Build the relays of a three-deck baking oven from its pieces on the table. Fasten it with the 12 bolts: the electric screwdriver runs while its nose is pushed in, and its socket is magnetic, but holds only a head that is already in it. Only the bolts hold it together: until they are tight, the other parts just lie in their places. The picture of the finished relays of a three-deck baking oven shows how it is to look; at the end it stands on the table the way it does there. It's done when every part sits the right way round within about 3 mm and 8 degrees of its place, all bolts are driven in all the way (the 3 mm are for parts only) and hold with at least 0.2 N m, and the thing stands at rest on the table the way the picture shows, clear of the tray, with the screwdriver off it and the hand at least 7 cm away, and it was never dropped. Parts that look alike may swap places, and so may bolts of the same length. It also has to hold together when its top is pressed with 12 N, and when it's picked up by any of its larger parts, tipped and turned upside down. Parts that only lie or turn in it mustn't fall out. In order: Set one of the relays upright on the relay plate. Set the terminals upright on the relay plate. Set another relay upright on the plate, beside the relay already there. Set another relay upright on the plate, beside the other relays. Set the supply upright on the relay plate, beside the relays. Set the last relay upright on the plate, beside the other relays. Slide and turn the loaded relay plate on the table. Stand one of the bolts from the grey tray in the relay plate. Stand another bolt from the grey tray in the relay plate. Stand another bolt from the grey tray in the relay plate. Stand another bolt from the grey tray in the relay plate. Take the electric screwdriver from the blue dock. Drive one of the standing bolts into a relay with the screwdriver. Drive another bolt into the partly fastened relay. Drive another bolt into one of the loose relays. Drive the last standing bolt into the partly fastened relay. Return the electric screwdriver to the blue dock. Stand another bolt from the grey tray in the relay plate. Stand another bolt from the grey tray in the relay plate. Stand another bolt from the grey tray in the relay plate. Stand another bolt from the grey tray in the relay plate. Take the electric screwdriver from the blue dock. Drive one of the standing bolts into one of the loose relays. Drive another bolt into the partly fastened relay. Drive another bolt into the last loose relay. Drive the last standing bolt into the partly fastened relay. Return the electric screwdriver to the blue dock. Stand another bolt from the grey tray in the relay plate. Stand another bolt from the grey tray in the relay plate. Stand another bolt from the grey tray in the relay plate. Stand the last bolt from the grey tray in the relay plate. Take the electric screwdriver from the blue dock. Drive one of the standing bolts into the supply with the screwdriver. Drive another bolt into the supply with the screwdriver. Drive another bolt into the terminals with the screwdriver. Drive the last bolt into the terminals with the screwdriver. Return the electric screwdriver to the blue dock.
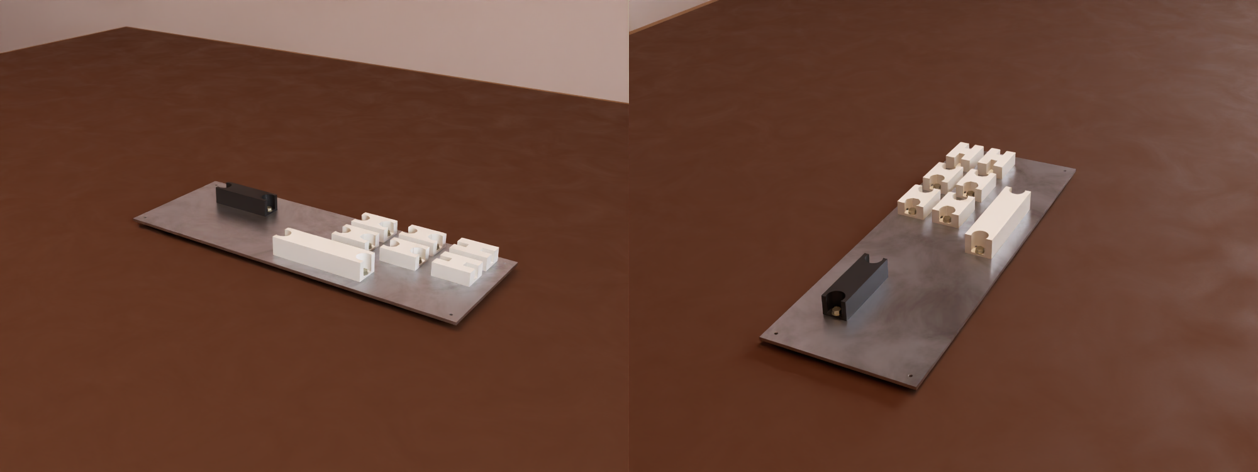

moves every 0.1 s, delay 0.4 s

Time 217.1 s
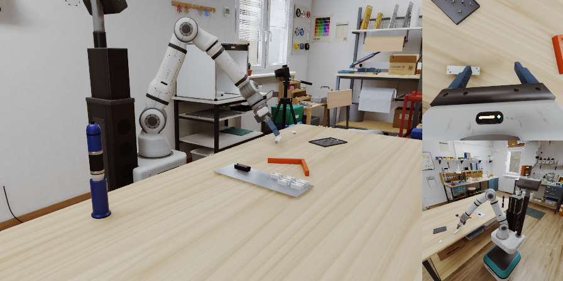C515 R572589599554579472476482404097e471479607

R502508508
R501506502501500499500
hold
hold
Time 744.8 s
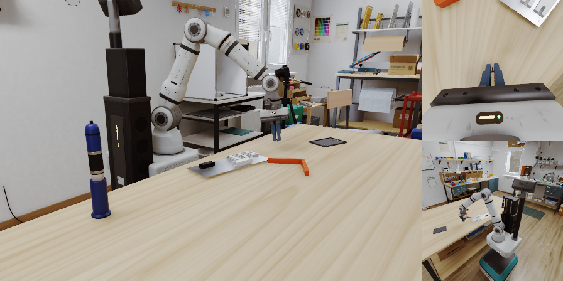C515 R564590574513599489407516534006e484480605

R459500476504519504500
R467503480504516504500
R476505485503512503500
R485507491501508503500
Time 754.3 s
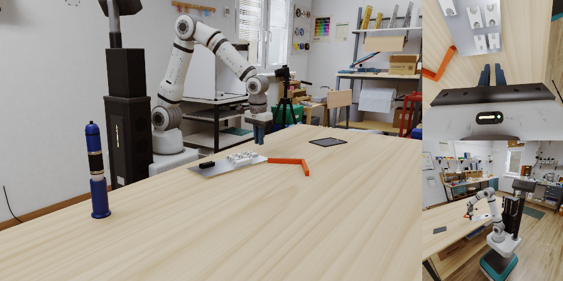C515 R548590564509599507441499581011e477478599

R544500523506499492500
R545500523506499492500
R545501524506499492500
R545500525506499492500
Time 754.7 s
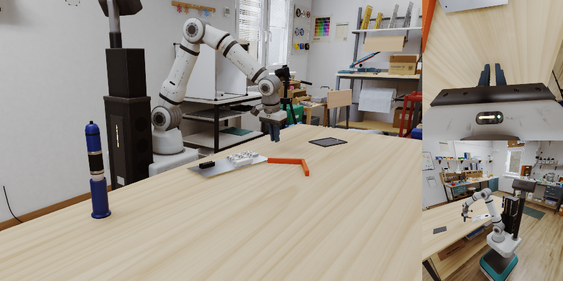C515 R566590575518597515440499580011e485481599

R546500524506500492500
R546500524506500492500
R545500524506500492500
R545499523506499492500
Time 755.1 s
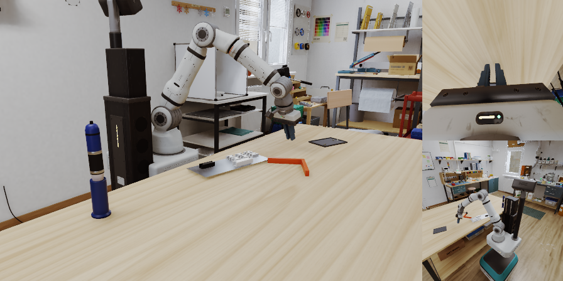C515 R584590585528593523439499579011e494485599

R545500523505499492500
R544502523505500492500
R543503524506500492500
R542502524506500492500
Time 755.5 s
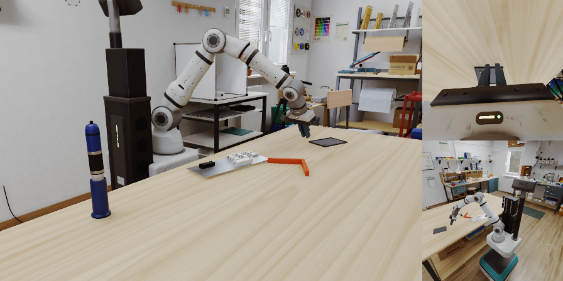C515 R603590595538587531439499579011e504492599

R541502524506499492500
R537504521505499493500
R531508515504500494500
R522509511503500495500
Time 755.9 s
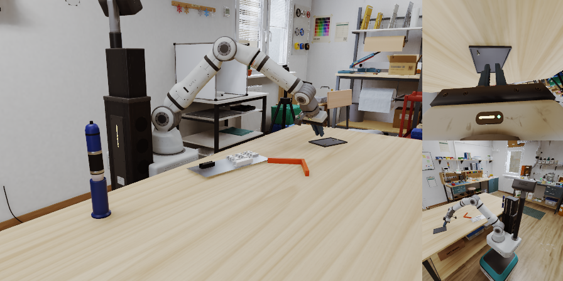C515 R622591605546580538438499578011e515500601

R513509507
R506508503
R502506502
hold
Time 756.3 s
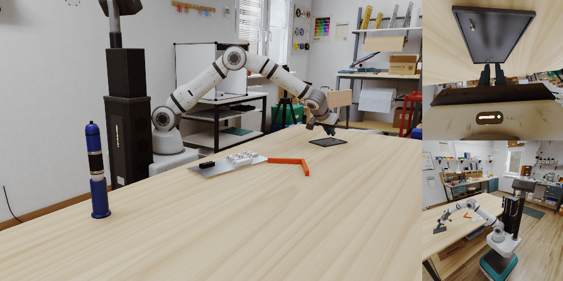C515 R637593613553573544437499578011e524509603

hold
hold
hold
hold
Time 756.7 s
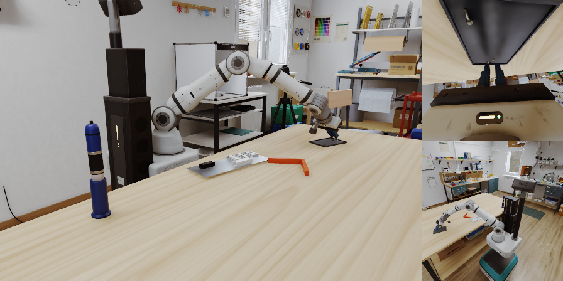C515 R641596615555571544437500577011e527512603

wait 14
R500501500500501500500
R500502501
R500504502500501500500
R500505502
R500505501
R500504500
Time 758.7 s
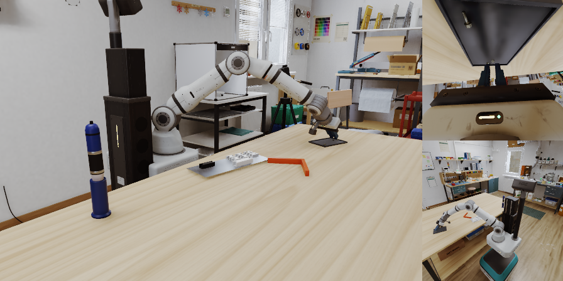C515 R641597615555571544437500578011e527512603

hold
hold
R500501500500500500489
hold
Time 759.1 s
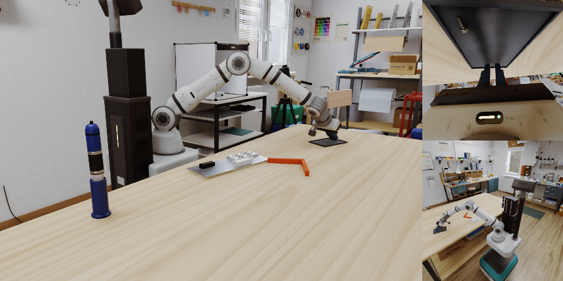C515 R641599616555571544438500578011e527513603

hold
hold
hold
hold
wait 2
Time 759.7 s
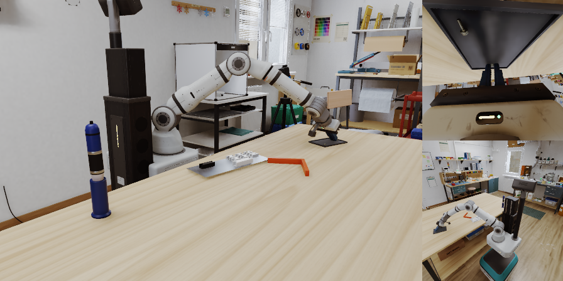C515 R641599616555571544438500578006e527513603

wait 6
R500499500
R500496500
R499492499
R496487498500501500500
R490485495499501502500
R482485491498501504500
R473488485497502506500
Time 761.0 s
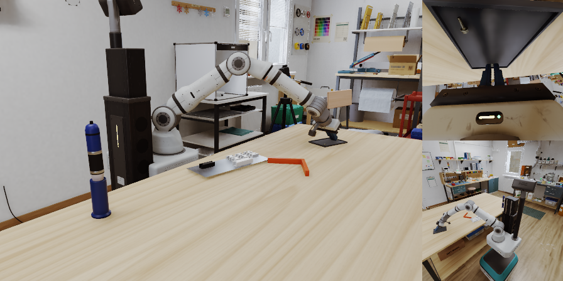C515 R641598616555571544438500578006e527513603

R464492480497503508500
R459495477496503509500
R456498476496503509500
R454501476496503509500
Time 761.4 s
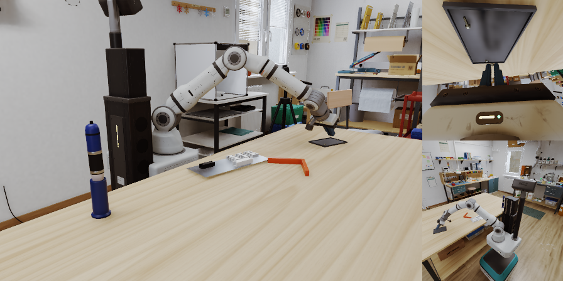C515 R635592613553574542439499579006e523508603

R452501475495503510500
R453500475495503510500
R454499475495503510500
R455499474495503510500
